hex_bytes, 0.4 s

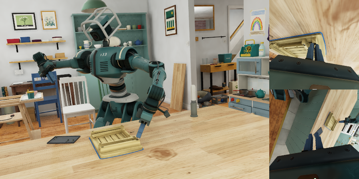R -549 157 1564, 51 77 -39, 74 -62 -27, 10. L -8 380 1043, -41 91 7, -14 2 -99, 6. Base. Camera 447, -1 16 99, 100 8 0

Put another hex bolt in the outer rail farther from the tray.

800800800800800800E8B82180884A800800800FFF800800800
